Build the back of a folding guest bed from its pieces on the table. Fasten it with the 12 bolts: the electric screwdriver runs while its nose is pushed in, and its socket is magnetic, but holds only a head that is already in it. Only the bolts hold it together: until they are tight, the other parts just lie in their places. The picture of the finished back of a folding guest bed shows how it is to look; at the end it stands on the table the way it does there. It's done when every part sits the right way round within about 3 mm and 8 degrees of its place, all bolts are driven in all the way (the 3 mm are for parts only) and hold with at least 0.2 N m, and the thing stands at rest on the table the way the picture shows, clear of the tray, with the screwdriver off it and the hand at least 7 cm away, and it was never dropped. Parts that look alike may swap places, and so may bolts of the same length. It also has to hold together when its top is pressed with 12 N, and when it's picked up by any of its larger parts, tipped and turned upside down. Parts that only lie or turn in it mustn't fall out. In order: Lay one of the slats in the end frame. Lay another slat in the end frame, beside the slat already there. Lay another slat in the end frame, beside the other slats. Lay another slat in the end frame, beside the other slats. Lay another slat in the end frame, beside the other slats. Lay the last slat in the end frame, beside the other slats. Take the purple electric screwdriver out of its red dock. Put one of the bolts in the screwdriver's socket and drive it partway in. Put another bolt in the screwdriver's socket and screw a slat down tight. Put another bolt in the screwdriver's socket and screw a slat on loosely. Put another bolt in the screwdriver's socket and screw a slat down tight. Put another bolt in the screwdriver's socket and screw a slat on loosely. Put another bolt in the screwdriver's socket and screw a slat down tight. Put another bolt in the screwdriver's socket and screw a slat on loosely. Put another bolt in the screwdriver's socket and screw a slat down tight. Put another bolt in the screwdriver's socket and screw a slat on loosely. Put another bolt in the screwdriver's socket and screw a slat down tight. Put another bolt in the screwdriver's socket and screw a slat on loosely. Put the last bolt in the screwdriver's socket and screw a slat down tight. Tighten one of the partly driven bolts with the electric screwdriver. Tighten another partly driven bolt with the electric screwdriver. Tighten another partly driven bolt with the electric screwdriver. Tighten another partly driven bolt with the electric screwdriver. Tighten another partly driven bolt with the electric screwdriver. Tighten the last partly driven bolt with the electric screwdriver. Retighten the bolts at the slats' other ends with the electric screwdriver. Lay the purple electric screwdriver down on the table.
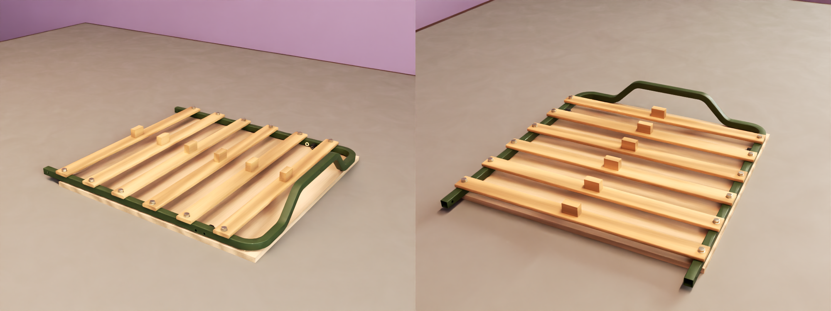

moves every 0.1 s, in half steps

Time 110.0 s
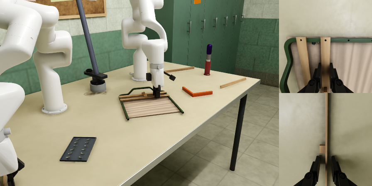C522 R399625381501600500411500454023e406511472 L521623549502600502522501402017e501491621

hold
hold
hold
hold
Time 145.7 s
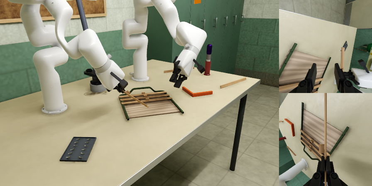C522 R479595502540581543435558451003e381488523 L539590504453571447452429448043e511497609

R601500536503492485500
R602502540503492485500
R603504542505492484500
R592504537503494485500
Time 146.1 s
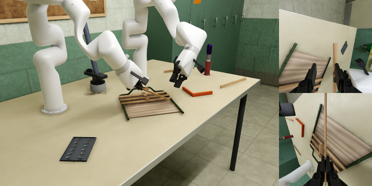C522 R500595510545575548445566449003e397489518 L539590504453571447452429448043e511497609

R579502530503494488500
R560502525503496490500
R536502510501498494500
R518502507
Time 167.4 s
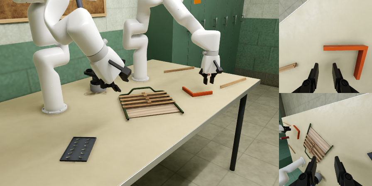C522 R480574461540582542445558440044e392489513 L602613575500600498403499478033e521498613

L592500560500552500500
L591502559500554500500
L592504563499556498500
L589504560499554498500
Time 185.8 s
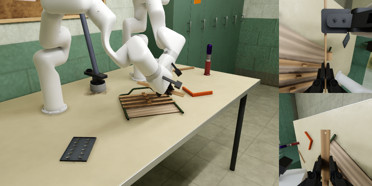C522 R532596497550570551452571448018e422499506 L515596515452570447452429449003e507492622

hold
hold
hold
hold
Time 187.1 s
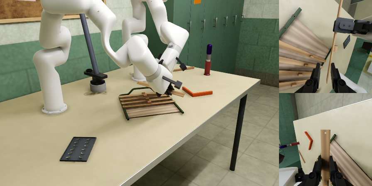C522 R532596497550570551452571448018e422499506 L522591524454572448460431440026e504490630

R499506508488490501500 L553508581534458521500
R498512520474480502500 L553514588537450525500
R494520528461472502500 L554514592540446525500
R493524536451460505500 L553514591540448525500
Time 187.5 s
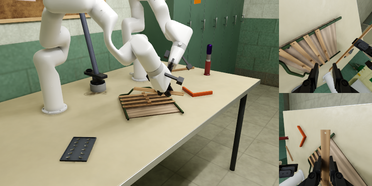C522 R531599501540581542462557427018e422499509 L535594544460579453502450414034e502489638

R492532539445452510500 L552516594540446525500
R492532542444446513500 L551516595537444522500e490500533
R489534541448444518500 L549514596536444520500
R492532539452444520500 L549514596536442520500
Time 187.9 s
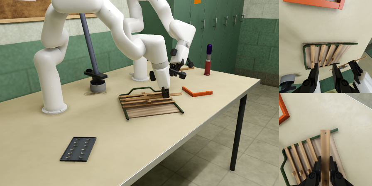C522 R529606510518596519493521402018e426500516 L546597565465584459546478414034e499488645

R494534538459446522500 L550514593536442520500
R493538531468456520500 L544514592535442519500
R494540522477468516500 L541510592532440515500
R496544511487482510500 L539514596532438515500
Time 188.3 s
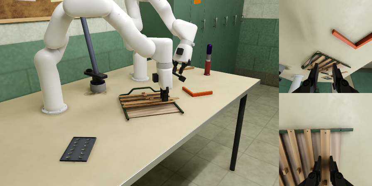C522 R527615516502600501521501402018e432505522 L556600585470589466581504441034e496489649

R499542506495494504500 L540514593532440515500
R500532500 L538518597531438514500
R498522501 L536516599530438512500
L536516601529436511500
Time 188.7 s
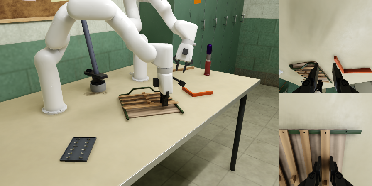C522 R527621516501600500522500402018e436507522 L564603605475593473597521485034e494489649

R498506501 L538516605529434511500
L533516604527434509500
L531514602526434508500
L531516602525434506500
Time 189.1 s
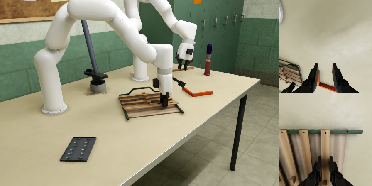C522 R527621516501600500522500402018e436508522 L571606627481596480589526537034e494489648

L532516607524434504500
L528514605522434503500
L527514606522430503500
L523514604520430502500
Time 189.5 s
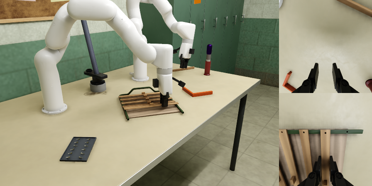C522 R527621516501600500522500402018e436508522 L576609647486598486564520574034e498488647

L523512604518432501500
L521510602519432498500
L520512601519432498500
L520512604516432498500
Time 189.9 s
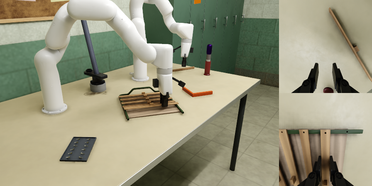C522 R527621516501600500522500402018e436508522 L580611668491599493519509598034e504489647

L517512606514430495500
L512512600512436493500
L510512588511444494500
L511508563508458497500
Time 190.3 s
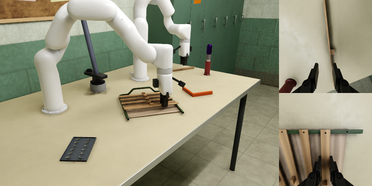C522 R527621516501600500522500402018e436508522 L584614691497600499469500595034e512490649

L508506539505472496500
L505502516503488498500
hold
hold
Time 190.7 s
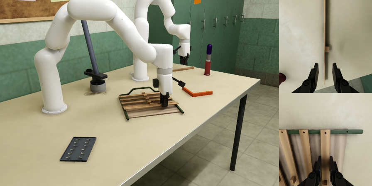C522 R527621516501600500522500402018e436508522 L585615695498600500460499592034e515490649

hold
hold
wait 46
R499502498 L500504500
R499504498 L500512500
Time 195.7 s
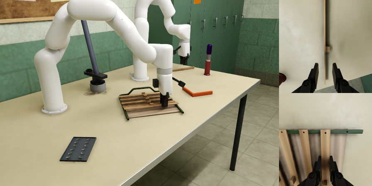C522 R527621516501600500522500402018e436508522 L585615694499600500461499592034e515490649

R499508498 L499522498
R499510498 L500532497
R500510500 L500536497
R500508500 L500538497
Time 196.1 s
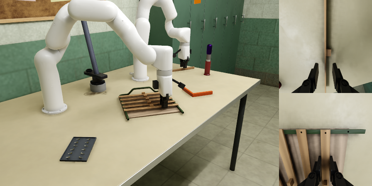C522 R527623516501600500522500402018e437508522 L585622694498600500461499592034e520492650

L500532497
L500520497
L500508500
hold
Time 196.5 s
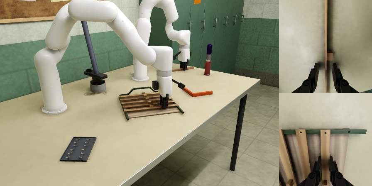C522 R527623516501600500522500402018e437508522 L585626694498600500461499592034e524493650

L499502498
hold
L500500500500500500466
hold
hold
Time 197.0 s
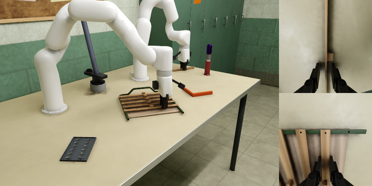C522 R527623516501600500522500402018e437508522 L585626694498600500461499592023e524493650

hold
hold
hold
hold
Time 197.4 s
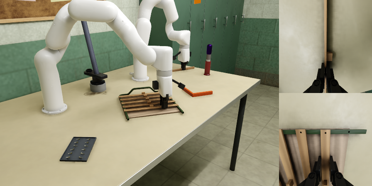C522 R527623516501600500522500402018e437508522 L585626694498600500461499592003e524493650

hold
hold
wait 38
R500500500500500500514
R500500500500500500508 L500492500
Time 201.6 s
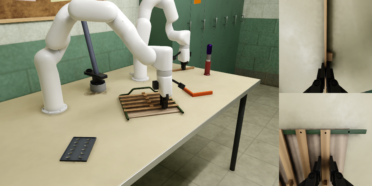C522 R527623516501600500522500402018e437508522 L585626694498600500461499592003e524493650

L500482500
L500464500
L498452497500502500500
R500492500 L495442486498510501500
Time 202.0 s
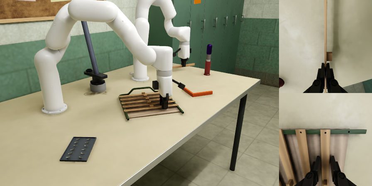C522 R527623516501600500522500402026e437508522 L584617693499600500462499592003e517491649

R500484500 L487444470495522504500
R501468502 L478448449494538505500
R500460500 L472460431492552506500
R502450493506508495500 L468466416489560506500
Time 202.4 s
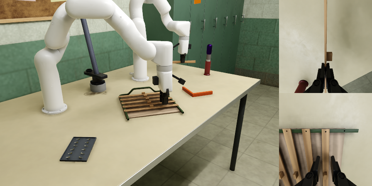C522 R527616516502600501521500402026e434506522 L579608682496600497491503600003e502489648

R498450481514520492500 L467468409486564505500
R496450465522534486500 L467466402486568505500
R498452461531544481518 L466468405485566504500
R496452452540552479500 L467468402484568502500
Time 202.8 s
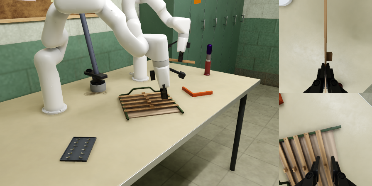C522 R527607511513598513500513401026e427500518 L573601664491599492533511594003e487489648

R497452447547556482500 L467472402481566502500
R498454448552556485500 L466476400481566502500
R498454448555554486500 L467478402482566499500
R499454450554550488500 L464480399480568498500
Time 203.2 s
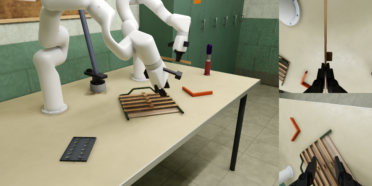C522 R526595499538584539463552423044e419497511 L564595641484598485577522560003e477492652

R499458453551542494500 L463482400478564497500e473514536
R499470466540528497500 L461484401476562496500
R500478470529520498500 L461484401475564494500
R501488484517510499500 L463484400474566492500
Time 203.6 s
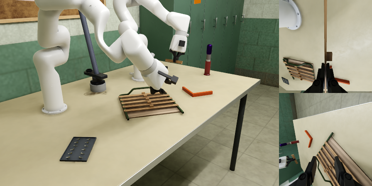C522 R526589492549571551452570447044e416496507 L556592620479595479596524515003e473495659

L464488401474562492500
L466488400474560492500
L463488400473560491500
L462490398471562489500
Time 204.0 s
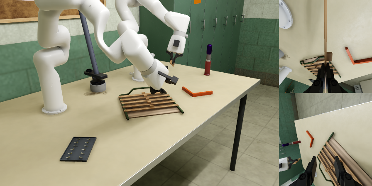C522 R526589491549571551452571448044e417497506 L549590602474593473594518473003e476495665

L464494401470560488500e544494521
L465496403469558486500
L464498401468558485500
L463502400468558485500
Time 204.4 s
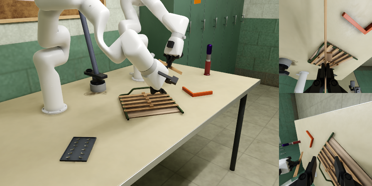C522 R526589491549571551452571448044e417497506 L541589581469589466574500433003e486494668

L466506400465558484500
L465510403465556484500
L465512403465556481500
L466508405464552480500
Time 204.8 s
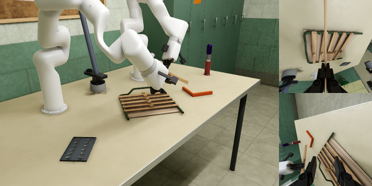C522 R526589492549571551452571448044e417497506 L531590558463583459533471410003e498490659

L467508402463552478500
L467510402463550478500
L464514399463552478500
L468518401462550477500
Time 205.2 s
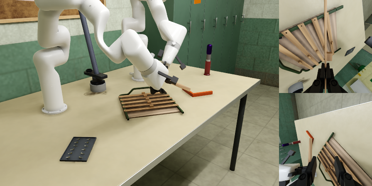C522 R526589492549571551452571448044e417497506 L524592540458578454497449414003e504489644

L468520401460550475500
L470520409462544477500
L472518418466540479500
L477514434472530484500
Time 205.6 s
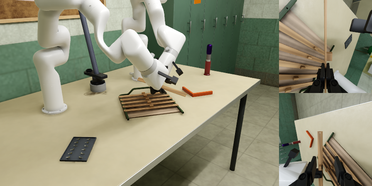C522 R526589492549571551452571448044e417497506 L517596521453573449461432438003e503490625

L486508455481518489500
L497506477489508493500
L498504491
L503500498499500498500
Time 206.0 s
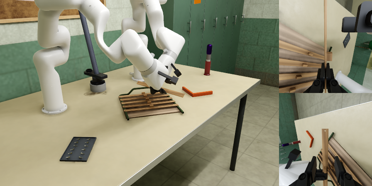C522 R526589491549571551452571448044e417497506 L515597515453570447452429448003e503492620

hold
hold
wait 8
R502504503
R506508508
